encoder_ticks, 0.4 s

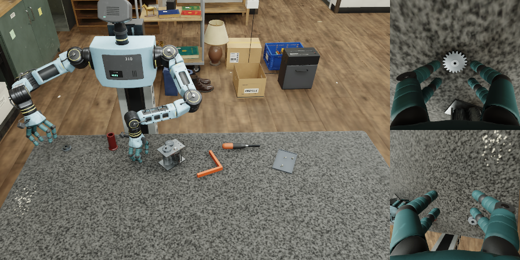R joints 45 64 -30 104 84 -91 128, 503 -310 206, 23 28 -93, -12 -94 -32, 59, tips 19 -38 131, 19 38 131, -19 38 131, -19 -38 131. L joints 58 30 -79 102 59 -93 48, 424 83 24, 2 5 -100, -93 37 0, 51, tips 19 34 131, 19 -33 131, -19 -34 131, -19 34 131. Torso joints 659. Base. Camera 1596 346 1146, -77 1 -63, 2 100 0
2558,2778,1707,3227,3001,1014,3503,59,19,-38,131,19,38,131,-19,38,131,-19,-38,131,2703,2387,1154,3208,2722,994,2592,51,19,34,131,19,-33,131,-19,-34,131,-19,34,131,659,0,0,2048

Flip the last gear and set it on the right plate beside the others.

2559,2778,1706,3227,3001,1013,3503,59,19,-37,131,19,38,131,-19,38,131,-19,-38,131,2695,2382,1148,3195,2712,1006,2588,51,19,34,131,19,-34,131,-19,-34,131,-19,33,131,659,0,0,2048
